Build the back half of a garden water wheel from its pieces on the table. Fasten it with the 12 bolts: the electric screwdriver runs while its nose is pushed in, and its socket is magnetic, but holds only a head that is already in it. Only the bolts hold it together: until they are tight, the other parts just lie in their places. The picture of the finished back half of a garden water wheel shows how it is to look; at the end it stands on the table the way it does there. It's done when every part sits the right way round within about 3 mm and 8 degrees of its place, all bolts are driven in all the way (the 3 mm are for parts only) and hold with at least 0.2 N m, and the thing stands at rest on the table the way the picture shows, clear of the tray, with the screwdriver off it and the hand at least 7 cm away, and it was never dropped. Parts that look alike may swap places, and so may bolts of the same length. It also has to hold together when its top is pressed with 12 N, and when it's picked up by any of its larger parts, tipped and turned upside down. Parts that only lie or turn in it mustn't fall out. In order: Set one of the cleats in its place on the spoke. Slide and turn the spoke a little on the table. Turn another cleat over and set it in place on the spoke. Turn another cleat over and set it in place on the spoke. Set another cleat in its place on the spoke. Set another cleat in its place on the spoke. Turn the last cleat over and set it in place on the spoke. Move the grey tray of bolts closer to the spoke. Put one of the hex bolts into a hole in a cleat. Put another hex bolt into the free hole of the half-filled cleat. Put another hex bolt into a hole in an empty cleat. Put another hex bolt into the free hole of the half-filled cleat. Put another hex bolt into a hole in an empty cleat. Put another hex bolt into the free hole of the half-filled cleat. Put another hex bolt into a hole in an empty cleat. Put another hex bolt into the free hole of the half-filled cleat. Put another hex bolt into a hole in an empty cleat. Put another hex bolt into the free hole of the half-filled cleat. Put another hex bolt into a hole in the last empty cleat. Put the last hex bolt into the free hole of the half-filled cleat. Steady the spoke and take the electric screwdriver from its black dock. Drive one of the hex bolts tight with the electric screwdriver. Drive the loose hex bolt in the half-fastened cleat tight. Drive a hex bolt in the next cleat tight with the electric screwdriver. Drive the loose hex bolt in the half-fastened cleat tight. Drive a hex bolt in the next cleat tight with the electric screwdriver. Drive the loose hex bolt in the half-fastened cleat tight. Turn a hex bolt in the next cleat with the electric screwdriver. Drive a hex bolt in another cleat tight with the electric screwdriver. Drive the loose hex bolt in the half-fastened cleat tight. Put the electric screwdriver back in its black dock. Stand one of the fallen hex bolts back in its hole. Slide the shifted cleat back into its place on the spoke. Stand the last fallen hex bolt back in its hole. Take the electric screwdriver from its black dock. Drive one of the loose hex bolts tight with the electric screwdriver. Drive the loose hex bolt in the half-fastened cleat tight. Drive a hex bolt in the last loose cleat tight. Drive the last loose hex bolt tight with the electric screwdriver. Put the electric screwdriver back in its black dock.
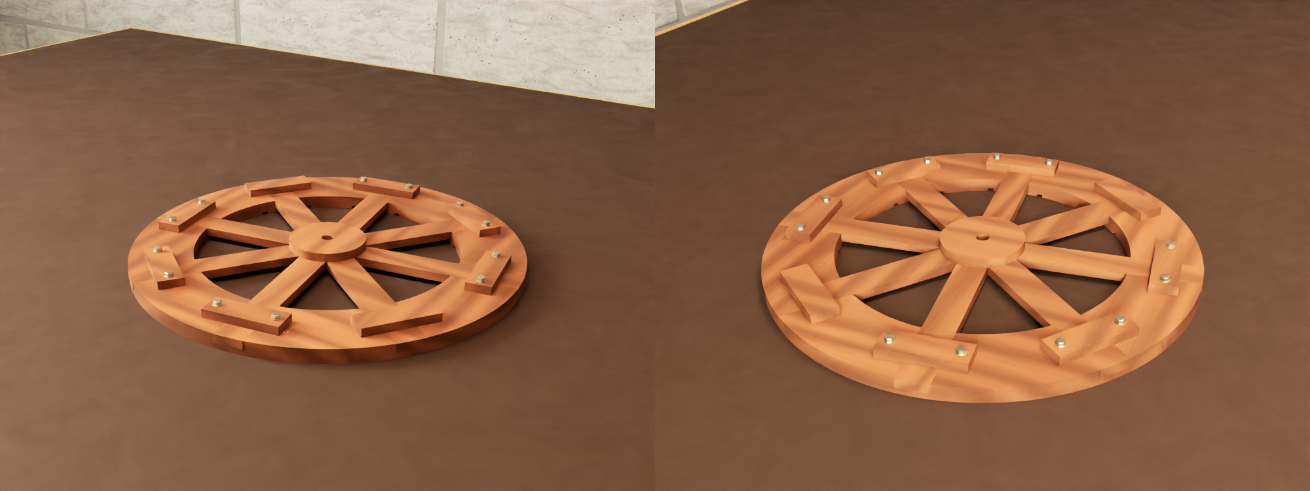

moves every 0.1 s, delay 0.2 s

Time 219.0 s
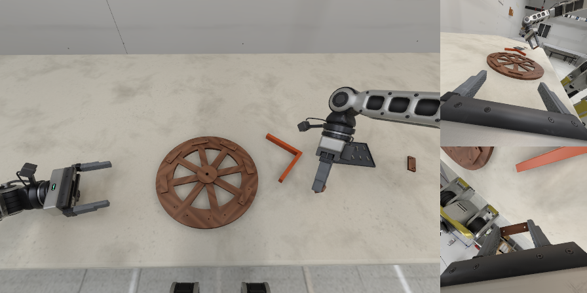C553 R558615308480570431569560541057e605541292 L428620314596511527527500404109e382563248 E500553

R463500506488516476500
R463499504489516475500
R464499503490514475500
R464499503491513476500
R468499503493511480500e461505511
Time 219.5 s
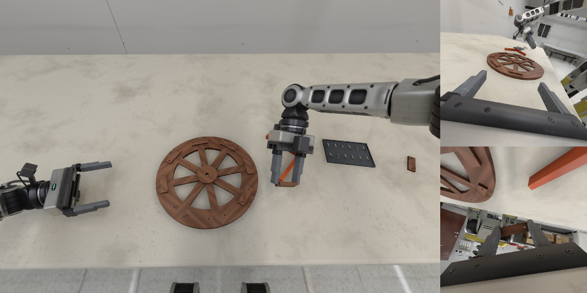C553 R537615310490560421597525507057e583545304 L428620314596511527527500404109e382563248 E500553

R476500503494509484500
R484500503496506488500
R490501501498504493500
R495500500499502497500
hold
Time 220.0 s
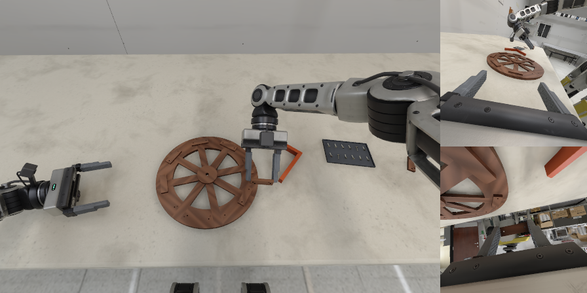C553 R527615311494555417600502493057e568547307 L428620314596511527527500404109e382563248 E500553

hold
hold
R500500501
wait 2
R500498500
R500495501500498502500
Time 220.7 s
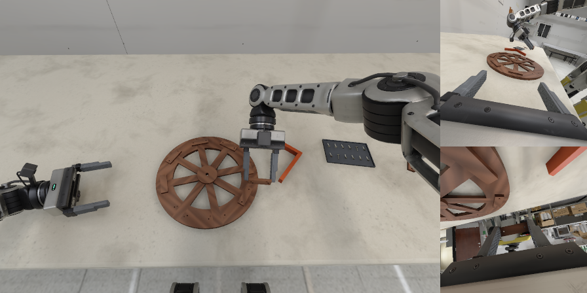C553 R527615312493555417600501493057e567548307 L428620314596511527527500404109e382563248 E500553

R500492501501496505500
R499490500502493509500
R499489500503489514500
R498489499503486518500
R496492498504484521500e506493501
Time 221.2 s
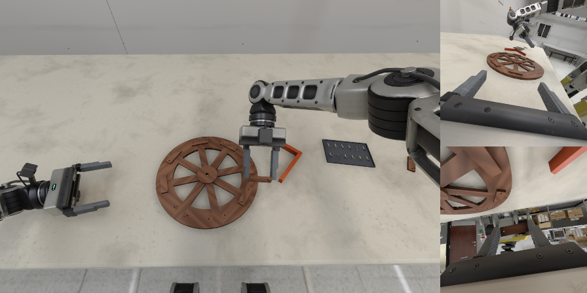C553 R527610312495557418599515504057e569545308 L428620314596511527527500404109e382563248 E500553

R494497497504482522500
R492501494504481522500
R490504492504481522500
R489505492504480523500
R488506492504480523500
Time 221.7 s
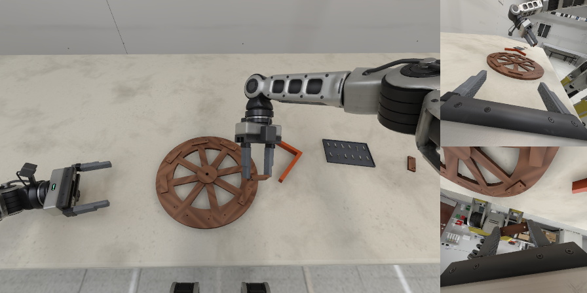C553 R524609310498561421581548535057e571544307 L428620314596511527527500404109e382563248 E500553

R488506492504480522500e497503500
R489506492503479521500
R489505492503479521500
R490505491503479521500
R490505492503479521500
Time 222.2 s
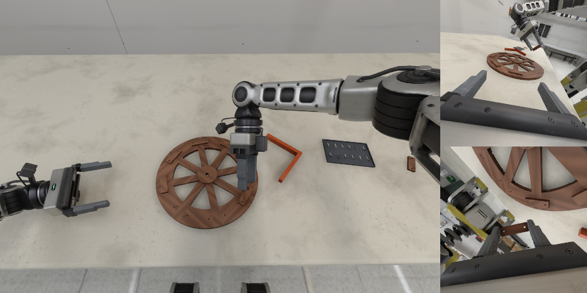C553 R517612305501566425535570562057e570547307 L428620314596511527527500404109e382563248 E500553

R490506493503478520500
R490506493502478520500e494504501
R490507493502477520500
R490507493502477520500
R490507493502477519500
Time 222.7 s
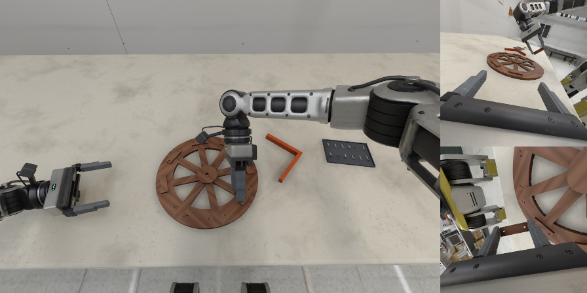C553 R512615301504571430479569569057e568550307 L428620314596511527527500404109e382563248 E500553

R490508493502477519500
R490508493501477519500
R491508493501476518500e492504499
R491508493501476518500
R490508493501476518500
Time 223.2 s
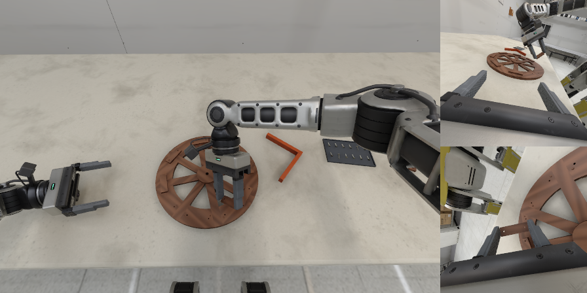C553 R507619297507576435429550550057e564553306 L428619314596511527527500404109e382562248 E500553

R490509493501476517500
R492509494501475517500
R493509495500475516500
R494510497500477515500e491503499
R495510499500480513500
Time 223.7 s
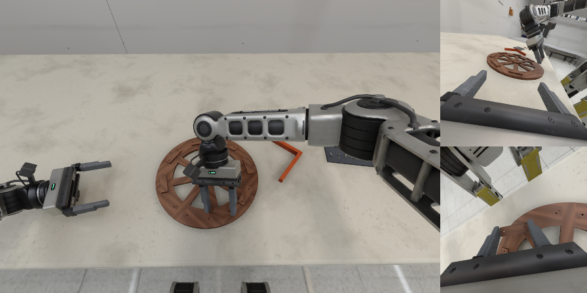C553 R501625293511580441402517504057e560557304 L428619314596511527527500404109e382562248 E500553

R498509500500484510500
R500507499500489507500
R500505500500494504500
R500503500500497502500
hold
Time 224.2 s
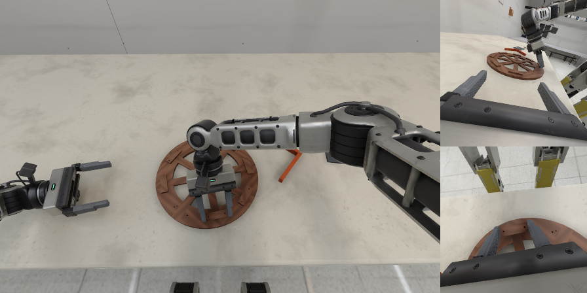C553 R500629293513582444402501479057e557559304 L428619314596511527527500404109e382562248 E500553

hold
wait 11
R500501500
R500501501
R501502501499499500500
R501502500
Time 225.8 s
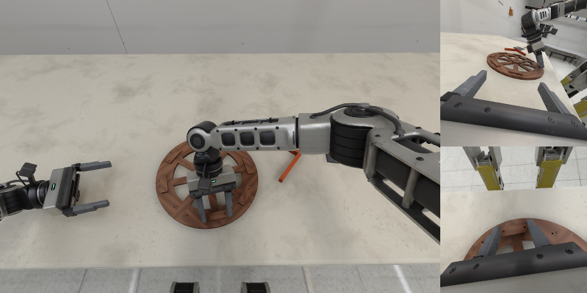C553 R500630293513582445403500477057e557559303 L428619314596511527527500404109e382562248 E500553

R500502500
R500502500
R500502500
R500502500
hold
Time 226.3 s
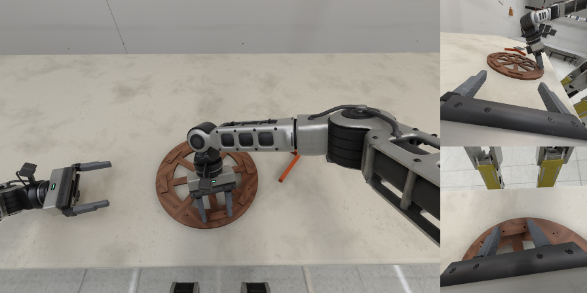C553 R500631293513582444403500476057e557560303 L428619314596511527527500404109e382562248 E500553

R500501500
hold
hold
R500501499
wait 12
R500501499500500499514
R500501499500500499510
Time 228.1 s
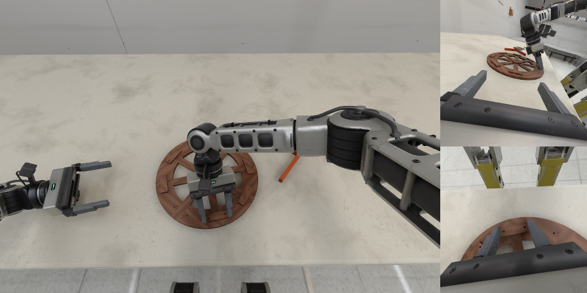C553 R500631293513582444403500476057e556560303 L428619314596511527527500404109e382562248 E500553

R500500500500500500500
R500497501
R500494501
R500490501
R500487500
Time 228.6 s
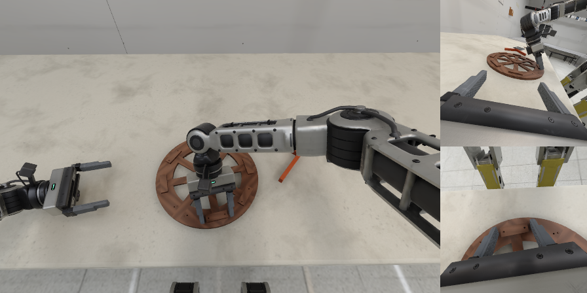C553 R500630293514582444403500476067e556560303 L428619314596511527527500404109e382562248 E500553

R500489499
R500493499
R500496500
hold
hold
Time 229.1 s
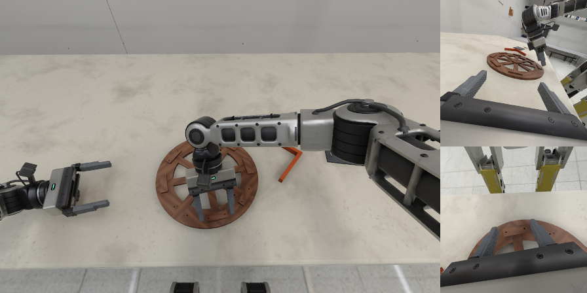C553 R500625293514582444403500476067e558558304 L428619314596511527527500404109e382562248 E500553

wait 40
R501499500
R502498500500501499503
R507496503502504497500
R513495505504507495492
R522495507506512492500e522488504
